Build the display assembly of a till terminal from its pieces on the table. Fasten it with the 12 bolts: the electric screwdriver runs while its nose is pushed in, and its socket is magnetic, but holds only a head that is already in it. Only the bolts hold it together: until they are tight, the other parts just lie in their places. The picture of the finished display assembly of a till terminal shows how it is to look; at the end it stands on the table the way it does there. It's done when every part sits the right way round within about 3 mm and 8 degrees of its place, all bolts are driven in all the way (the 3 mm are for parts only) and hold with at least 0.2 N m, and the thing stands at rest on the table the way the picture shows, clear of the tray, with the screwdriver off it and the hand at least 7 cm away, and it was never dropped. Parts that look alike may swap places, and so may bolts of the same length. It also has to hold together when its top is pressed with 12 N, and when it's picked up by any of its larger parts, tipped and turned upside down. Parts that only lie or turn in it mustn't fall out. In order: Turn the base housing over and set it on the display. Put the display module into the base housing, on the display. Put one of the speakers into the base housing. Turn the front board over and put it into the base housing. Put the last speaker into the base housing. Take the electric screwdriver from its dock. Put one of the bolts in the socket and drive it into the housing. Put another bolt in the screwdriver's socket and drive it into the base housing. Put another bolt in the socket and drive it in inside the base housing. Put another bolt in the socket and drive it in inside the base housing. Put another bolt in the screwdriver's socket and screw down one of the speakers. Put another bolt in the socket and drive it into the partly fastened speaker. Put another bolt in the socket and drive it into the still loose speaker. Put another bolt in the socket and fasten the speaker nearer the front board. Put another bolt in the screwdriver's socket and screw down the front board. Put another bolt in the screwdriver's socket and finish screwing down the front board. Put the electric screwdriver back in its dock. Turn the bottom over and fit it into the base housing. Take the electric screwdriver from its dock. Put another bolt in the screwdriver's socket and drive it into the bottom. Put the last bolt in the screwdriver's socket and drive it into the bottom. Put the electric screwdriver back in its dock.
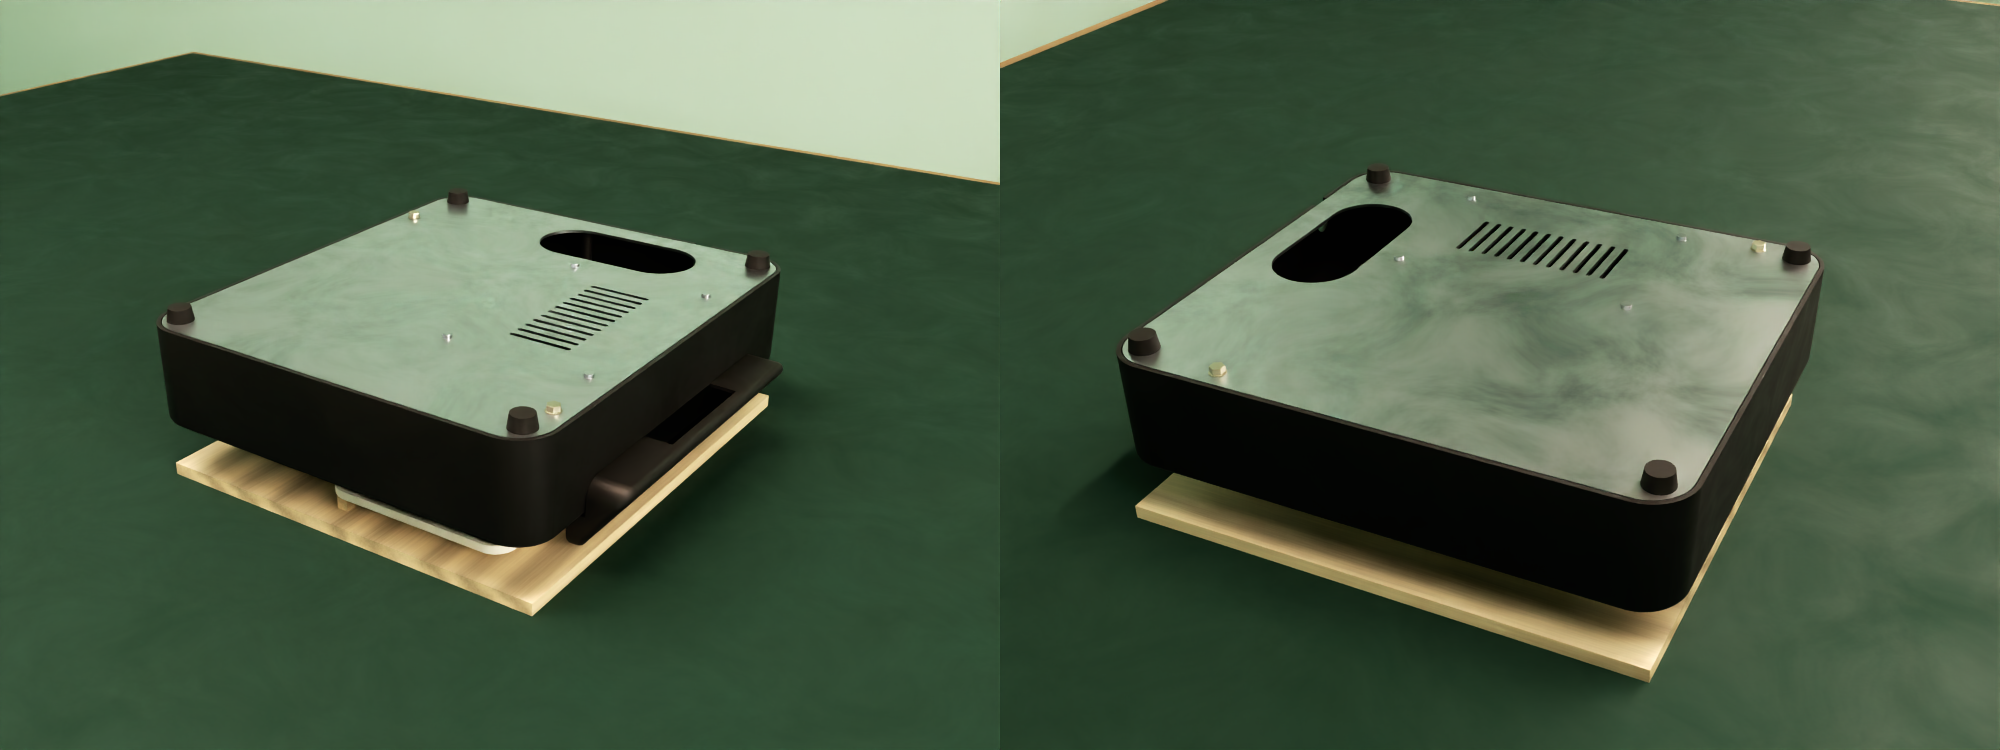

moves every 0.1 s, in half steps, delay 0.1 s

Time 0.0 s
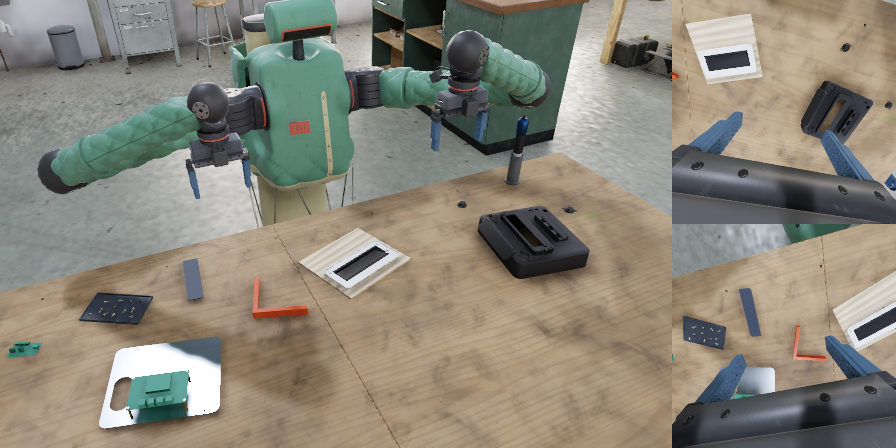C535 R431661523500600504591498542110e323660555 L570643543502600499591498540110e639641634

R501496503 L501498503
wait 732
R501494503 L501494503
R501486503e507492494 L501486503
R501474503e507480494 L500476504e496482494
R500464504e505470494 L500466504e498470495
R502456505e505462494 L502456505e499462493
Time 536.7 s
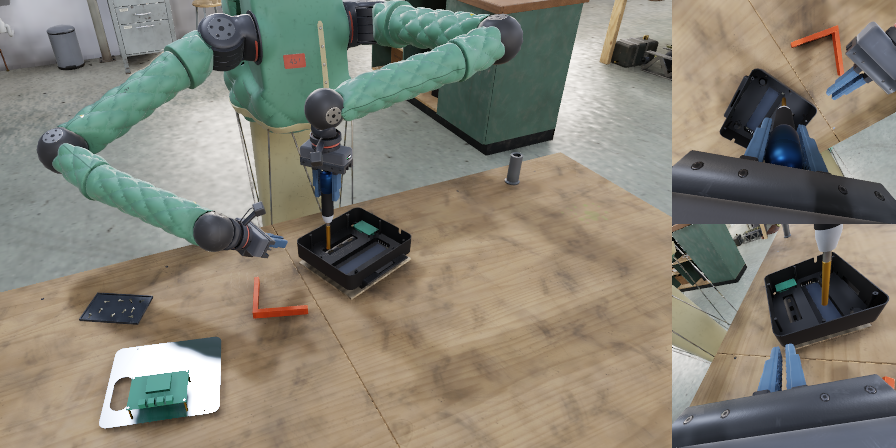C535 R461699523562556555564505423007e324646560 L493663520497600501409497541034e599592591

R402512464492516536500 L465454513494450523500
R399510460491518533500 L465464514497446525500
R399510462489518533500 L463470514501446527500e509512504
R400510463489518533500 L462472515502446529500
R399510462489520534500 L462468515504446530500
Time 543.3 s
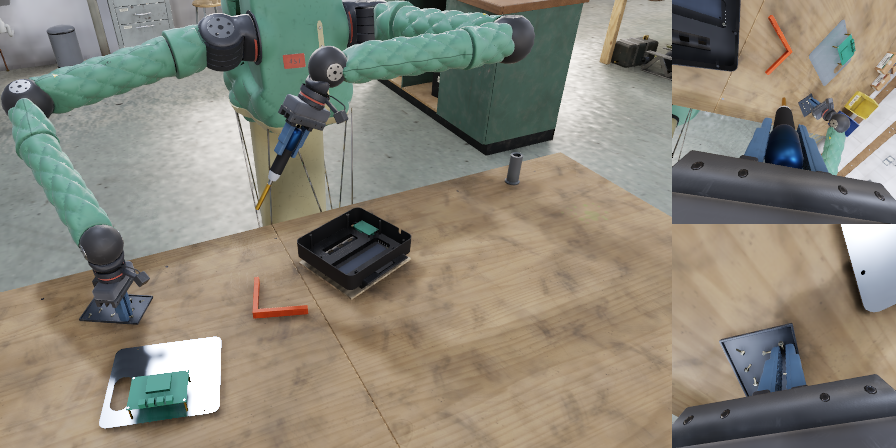C535 R371726486503600498492498400007e301624581 L470641528450584479441449437034e609595598

hold
R501496503498500499493
hold
hold
hold
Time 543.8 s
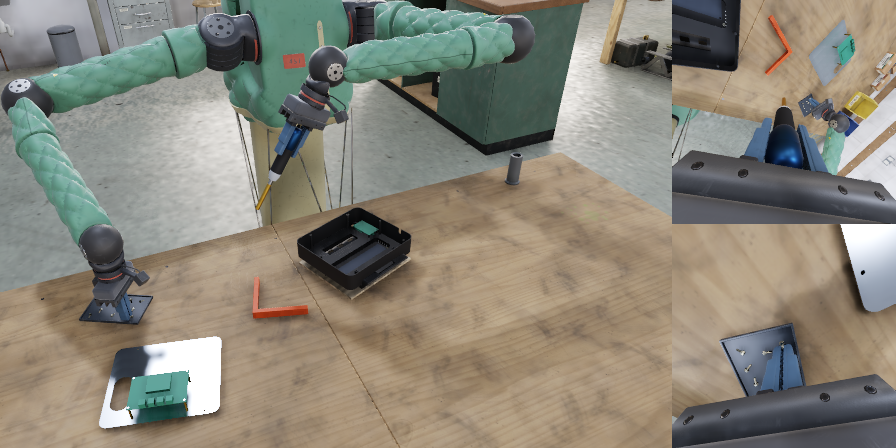C535 R370726486503600497492498400002e301623582 L470641528450584479441449437034e609595598

hold
hold
hold
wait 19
R501482503
R503464503
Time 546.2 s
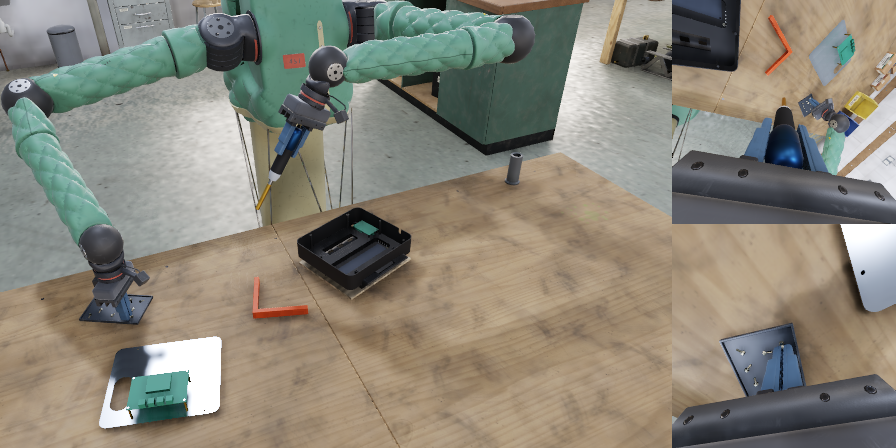C535 R371725486503600497492498400002e300623582 L470641528450584479441449437034e609595598

R518446508503496495500
R535436519505492489500
R559442530508486482500
R580458537511482472500
R591474542511480467500
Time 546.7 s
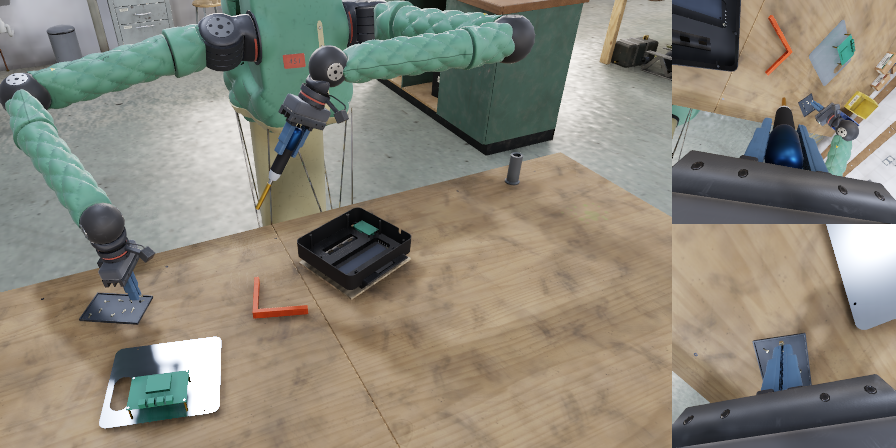C535 R383711492517598504502504400002e299621583 L470641529450584479441449437034e609595598

R593478543509480467500
R596480544508480464500
R595478546508480464500
R597476547506480463500
R596478544504482462500e517518477
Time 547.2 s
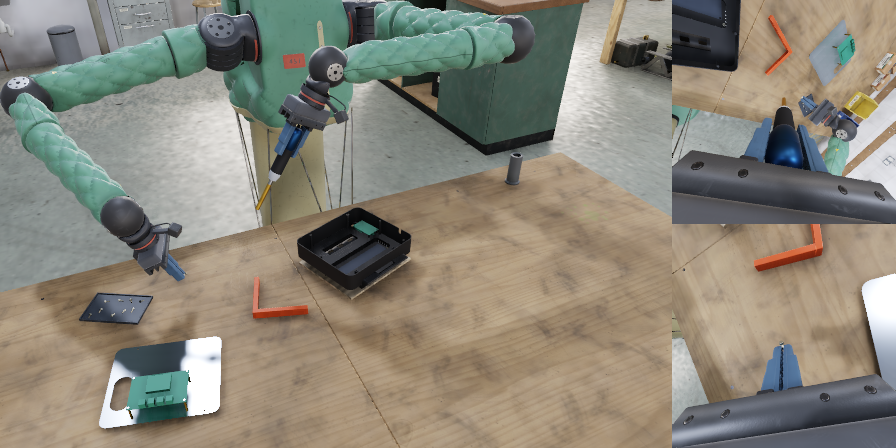C535 R409706503546587517523507403002e301623581 L470641528450584479441449437034e609595598

R594480544504482462500 L493508501e486508487
R593476543502482463500 L481528498
R585474539502486468500 L469542495
R578470536502490472500 L464552492
R556468526500494480500 L468546492
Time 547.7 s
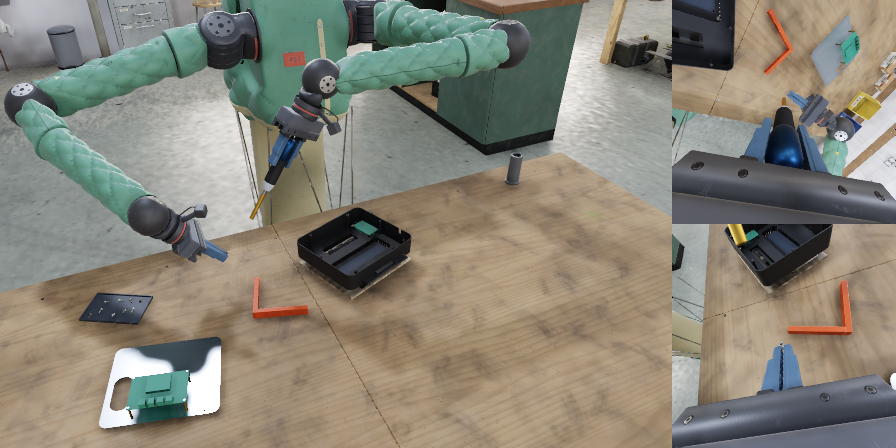C535 R433700514567569527538499408002e304626577 L464651527450584479441449437034e604599593

R532470517500496491500 L475534497
R519474511499498497500 L484522501
R510482507 L490510502
R505490504 L497502501
hold
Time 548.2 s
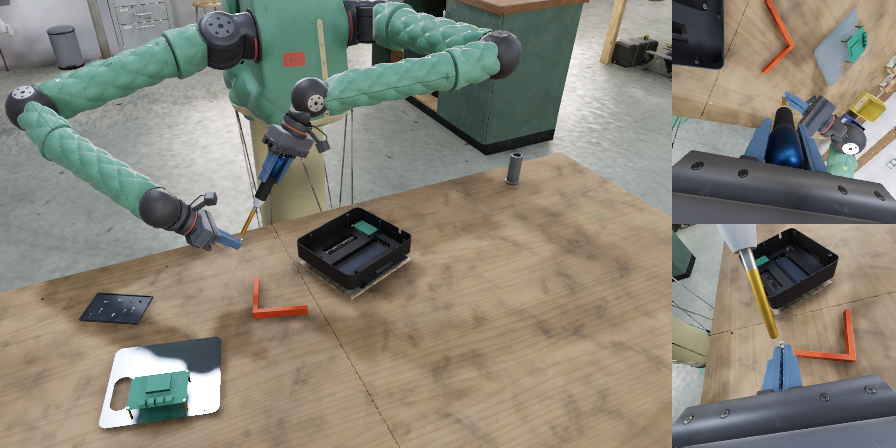C535 R438695516569566528539497408002e305626577 L459657525450584479441449437034e600603591

L501496503
hold
R501496503
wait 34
R498494504
R496492509497500503500
R498490510
